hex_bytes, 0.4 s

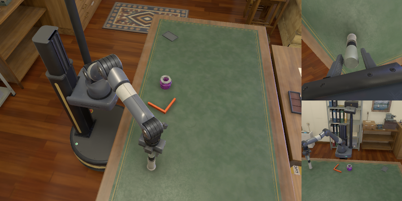R 9 1012 447, -1 100 0, 92 1 -39, 48. Base. Camera 1205, 0 80 59, 100 0 0

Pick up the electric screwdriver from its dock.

80E7FA9BF7F67FD7F1901800800800
